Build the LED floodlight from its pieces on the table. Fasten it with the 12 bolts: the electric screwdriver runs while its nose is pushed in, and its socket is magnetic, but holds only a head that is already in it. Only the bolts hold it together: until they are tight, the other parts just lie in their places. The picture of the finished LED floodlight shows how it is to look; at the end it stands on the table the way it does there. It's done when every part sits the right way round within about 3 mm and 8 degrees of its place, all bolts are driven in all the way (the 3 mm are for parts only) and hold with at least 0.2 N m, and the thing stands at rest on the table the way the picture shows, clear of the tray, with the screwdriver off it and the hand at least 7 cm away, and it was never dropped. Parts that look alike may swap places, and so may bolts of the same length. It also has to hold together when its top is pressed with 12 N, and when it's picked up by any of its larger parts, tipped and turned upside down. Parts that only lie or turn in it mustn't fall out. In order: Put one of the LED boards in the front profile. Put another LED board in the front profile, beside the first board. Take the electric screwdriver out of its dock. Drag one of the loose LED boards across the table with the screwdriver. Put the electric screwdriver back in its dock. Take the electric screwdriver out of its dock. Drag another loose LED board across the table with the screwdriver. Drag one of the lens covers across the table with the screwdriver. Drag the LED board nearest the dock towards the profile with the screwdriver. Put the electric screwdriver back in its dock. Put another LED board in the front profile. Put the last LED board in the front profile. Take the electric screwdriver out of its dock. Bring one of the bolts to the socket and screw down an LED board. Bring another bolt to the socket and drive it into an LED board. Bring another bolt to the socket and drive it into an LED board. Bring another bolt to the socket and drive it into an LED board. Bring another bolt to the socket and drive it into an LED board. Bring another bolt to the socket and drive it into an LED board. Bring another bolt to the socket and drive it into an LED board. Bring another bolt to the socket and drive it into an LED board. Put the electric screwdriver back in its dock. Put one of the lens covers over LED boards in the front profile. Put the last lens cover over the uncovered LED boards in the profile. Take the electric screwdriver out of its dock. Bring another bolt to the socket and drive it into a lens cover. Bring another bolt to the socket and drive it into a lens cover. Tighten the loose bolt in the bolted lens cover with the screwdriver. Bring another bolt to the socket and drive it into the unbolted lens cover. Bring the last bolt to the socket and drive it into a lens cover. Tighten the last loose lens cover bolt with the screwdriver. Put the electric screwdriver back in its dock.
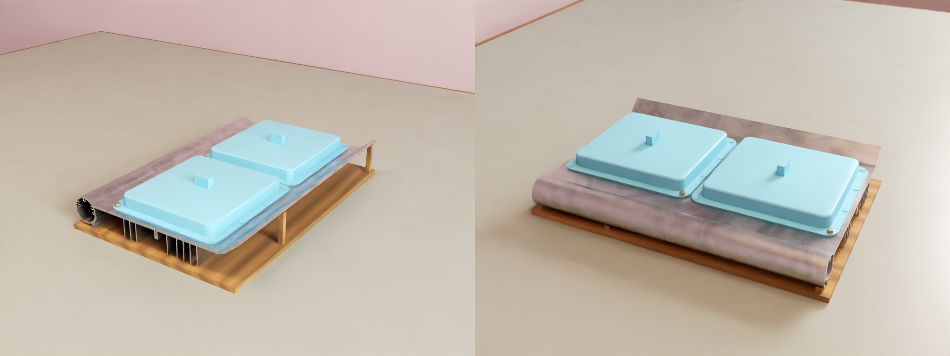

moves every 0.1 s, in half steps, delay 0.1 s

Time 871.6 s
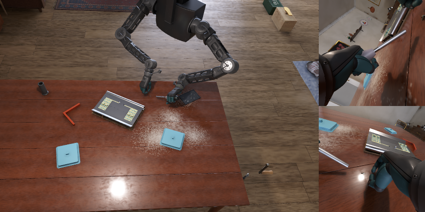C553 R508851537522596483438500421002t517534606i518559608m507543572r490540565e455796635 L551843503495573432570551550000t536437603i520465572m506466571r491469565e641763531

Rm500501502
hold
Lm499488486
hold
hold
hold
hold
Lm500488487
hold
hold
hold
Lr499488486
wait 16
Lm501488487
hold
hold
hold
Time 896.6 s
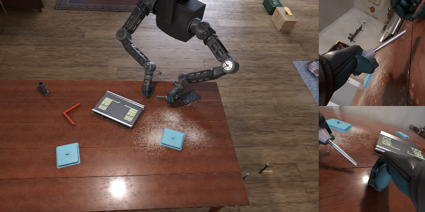C553 R513854533524596487454500411000t518539606i519552608m507544566r490542559e457796633 L551841503495573432570551550000t536437603i520465572m505466571r491469565e642762532

Rt500499500i500501500 L502438499
Rt500497500i500503500 L514454492
Rt500494501i499505500 L526480488
R496498502502500504500t500497500i499507500m500499503r500499503 L511518494
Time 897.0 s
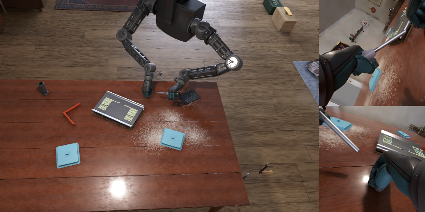C553 R513855533524596487454500411000t518538606i519553608m507544566r490542559e457796633 L552831503495573432570551550000t536437603i520465572m505466571r491469565e648758535

R493498504506500511500m500499505r500499505e498488488 L486552508
R488498507510500519500m500500505r500499505 L467564515e441538466
R486498508513500525500t500499500m500500505r500499504 L464556517
R492500507514500526500m500500502 L473540513
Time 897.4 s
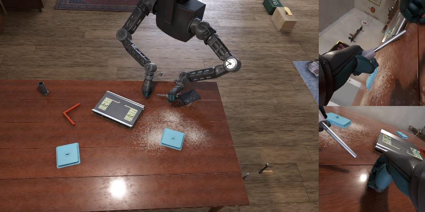C553 R511855535514599493454500411002t518535606i518560608m507544571r490541564e458793629 L549841504495573432570551550000t536437603i520465572m505466571r491469565e639764530

R496500505513500525500t500505500i501495500m500500502 L482528512
R499500503509500516500t500504500 L485518510m501488487
Ri500495500 L487516509
R497502499t500502501i500495500 L489512506
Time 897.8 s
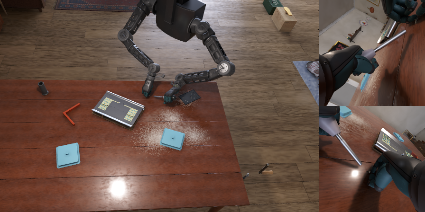C553 R510855536500600500454500411000t518538606i519555608m507543574r490540566e460792626 L545847506495573432570551550000t536437603i520465572m506466571r491469565e633768528

R500502500 L493510504
R502504499t500502500 Lm500488487r498488486
Rt500504500
R500504500t500501499i500498499
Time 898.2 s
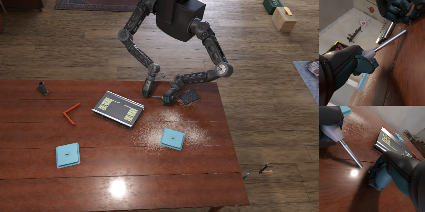C553 R509856536500600500454500411000t517540607i519552608m507543574r490540566e461792626 L544849507495573432570551550000t536437603i520465572m506466571r491470565e632769528

Rt501503498i501497498m500500498r500500498
Ri501496498m500500497r500500497 Lm499488487
Rt500503498m500500497r500500497
Rm500500497r500500497
Rm500500497r500500497
